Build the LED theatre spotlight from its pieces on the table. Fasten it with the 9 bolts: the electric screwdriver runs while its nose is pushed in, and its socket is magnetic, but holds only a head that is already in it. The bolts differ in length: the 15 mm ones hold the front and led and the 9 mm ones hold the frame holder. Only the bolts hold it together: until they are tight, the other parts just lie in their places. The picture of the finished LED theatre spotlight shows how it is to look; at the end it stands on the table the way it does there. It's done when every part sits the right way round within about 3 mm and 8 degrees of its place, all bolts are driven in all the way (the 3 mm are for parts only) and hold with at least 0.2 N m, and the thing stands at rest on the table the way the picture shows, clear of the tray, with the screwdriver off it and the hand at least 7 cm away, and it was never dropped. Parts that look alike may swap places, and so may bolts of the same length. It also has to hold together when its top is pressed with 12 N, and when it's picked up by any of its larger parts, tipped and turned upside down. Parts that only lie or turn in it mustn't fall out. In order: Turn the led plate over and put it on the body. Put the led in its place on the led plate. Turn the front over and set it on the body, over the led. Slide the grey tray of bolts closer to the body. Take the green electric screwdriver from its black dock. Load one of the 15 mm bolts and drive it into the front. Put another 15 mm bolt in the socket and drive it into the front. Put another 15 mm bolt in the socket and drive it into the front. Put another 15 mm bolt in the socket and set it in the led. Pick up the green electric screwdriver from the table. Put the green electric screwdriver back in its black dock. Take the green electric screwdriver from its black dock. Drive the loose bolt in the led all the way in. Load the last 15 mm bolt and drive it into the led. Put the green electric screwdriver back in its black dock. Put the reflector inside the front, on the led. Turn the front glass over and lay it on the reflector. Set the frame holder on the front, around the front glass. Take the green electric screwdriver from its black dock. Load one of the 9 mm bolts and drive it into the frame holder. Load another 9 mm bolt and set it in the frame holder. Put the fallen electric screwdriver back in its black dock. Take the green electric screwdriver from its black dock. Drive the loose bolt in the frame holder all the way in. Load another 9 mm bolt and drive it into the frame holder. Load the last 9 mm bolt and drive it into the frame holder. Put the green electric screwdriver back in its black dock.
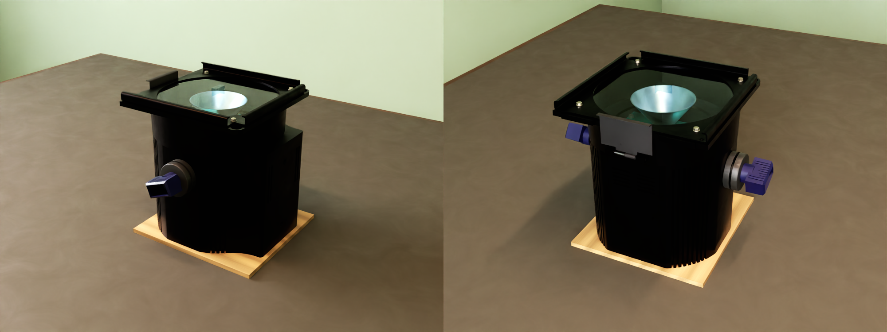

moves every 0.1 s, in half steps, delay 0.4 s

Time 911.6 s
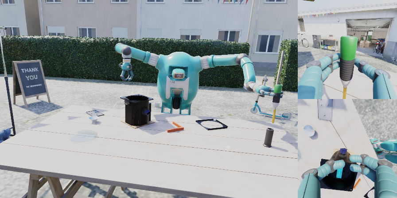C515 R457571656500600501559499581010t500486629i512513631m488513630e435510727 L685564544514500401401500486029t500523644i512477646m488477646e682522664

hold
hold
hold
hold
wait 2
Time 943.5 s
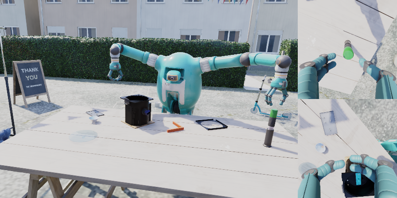C515 R435570656501600501579499562010t500486629i512513631m488513630e432510731 L685575541500600500599500515056t500537646i512464646m488465646e668519614

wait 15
L500504500
L504516501
L504524501
L504518501
hold
hold
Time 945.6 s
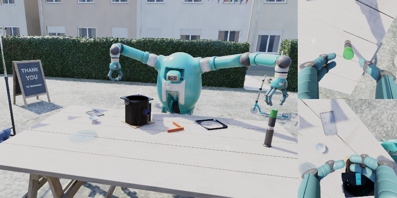C515 R435570656501600500579499562010t500486629i512513631m488513630e432510731 L685576541500600500599500515056t500537646i512464646m488465646e668519614

hold
hold
hold
hold
hold
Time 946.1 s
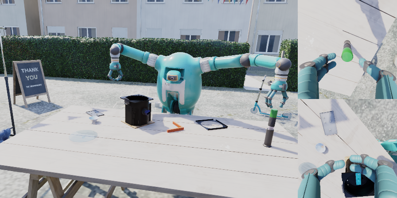C515 R435570656501600501579499562010t500486629i512513631m488513630e432510731 L686579541500600500599500515056t500537646i512464646m488465646e669520614

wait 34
L499506502502500501500
L499516502
L500524500
L500526500
L499530502502502501500
L499534502
L498542499
L498552499
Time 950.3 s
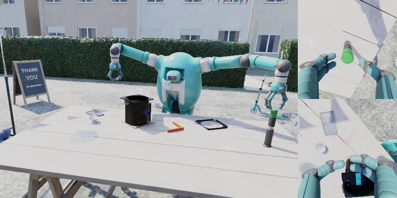C515 R435570656501600501579499562010t500486629i512513631m488513630e432510731 L686582541500600501599500515056t500537646i512464646m488465646e669522614

L500558500
L500556500
L500548500
L500540500
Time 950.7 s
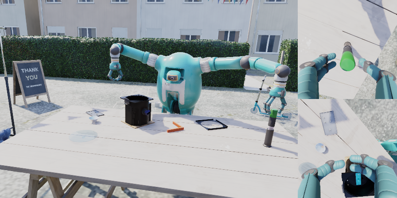C515 R435570656501600500579499562010t500486629i512513631m488513630e432510731 L685589541499600501599501514056t500537646i512464646m488465646e669525613

L500524500
L500508500
hold
hold
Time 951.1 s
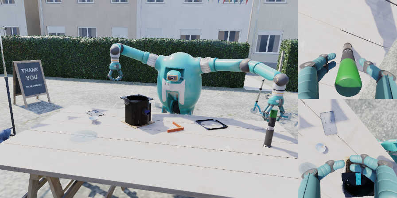C515 R435570656501600501579499562010t500486629i512513631m488513630e432510731 L685601541499600502599501514056t500537646i512464646m488465646e669530612

L500500500
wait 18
L500506500
L502510501
L503512500
L503512500
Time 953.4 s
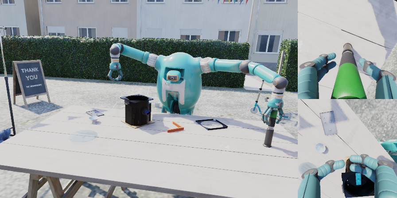C515 R435570656501600501579499562010t500486629i512513631m488513630e432510731 L685604541499600501599501514056t500537646i512464646m488465646e668531612

L500510500
hold
L500500500
Lt500496500i500503501m500503501
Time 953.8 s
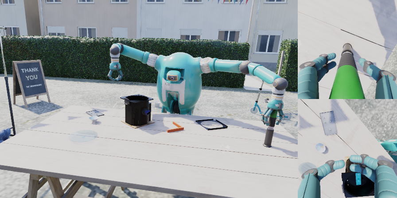C515 R435570656501600501579499562010t500486629i512513631m488513630e432510731 L686606541499600501599501514056t500537646i512464646m488465646e668532612

Lt500495500i500505501m500504501
Lt500495499i500505500m500505500
Lt500494500i500505500m500505500
Lt500494499i500504499m500504499
Lt500487497i500510498m500509498
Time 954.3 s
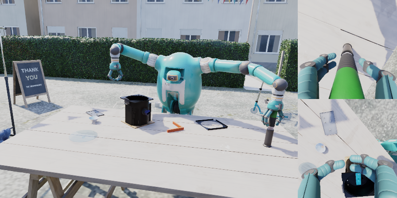C515 R435570656501600501579499562010t500486629i512513631m488513630e432510731 L686607541499600501599501514053t500536646i512466647m488466647e668533612

Lt500485495i500512497m500512497
Lt500482494i500515496m500515496
Lt500482494i500515496m500515496
hold
